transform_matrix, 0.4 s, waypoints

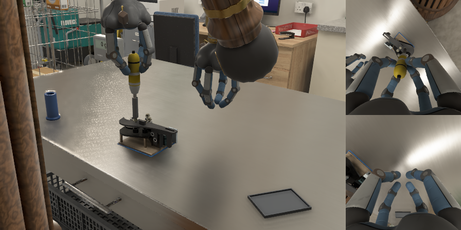R 665 -345 108, -1 0 -100, -34 -94 0, 28, tips 0 -24 179, 23 0 179, 0 23 179, -24 0 179. L 543 -121 232, 0 -10 -100, -85 52 -5, 18, tips 0 20 177, 24 -14 176, -10 -17 174, -12 12 173. Base. Camera -404 -375 488, 92 14 -37, 15 -99 1
right matrix: 0.942 -0.336 -0.007 0.665 -0.336 -0.942 -0.001 -0.345 -0.007 0.003 -1.000 0.108; gripper: 0.028; thumb: 0.000 -0.024 0.179; index: 0.023 0.000 0.179; middle: 0.000 0.023 0.179; ring: -0.024 0.000 0.179
left matrix: -0.521 -0.854 -0.003 0.543 -0.850 0.518 -0.097 -0.121 0.085 -0.048 -0.995 0.232; gripper: 0.018; thumb: 0.000 0.020 0.177; index: 0.024 -0.014 0.176; middle: -0.010 -0.017 0.174; ring: -0.012 0.012 0.173
base: 0.000 0.000 0.000

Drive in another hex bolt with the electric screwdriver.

right matrix: 0.942 -0.336 -0.008 0.665 -0.336 -0.942 -0.001 -0.345 -0.007 0.003 -1.000 0.107; gripper: 0.027; index: 0.024 0.000 0.179; ring: -0.024 0.000 0.178
left matrix: -0.521 -0.854 -0.003 0.542 -0.850 0.518 -0.098 -0.121 0.085 -0.049 -0.995 0.230; gripper: 0.003; thumb: 0.000 0.001 0.165; index: -0.010 0.000 0.154; middle: 0.001 0.007 0.159; ring: 0.010 0.000 0.158
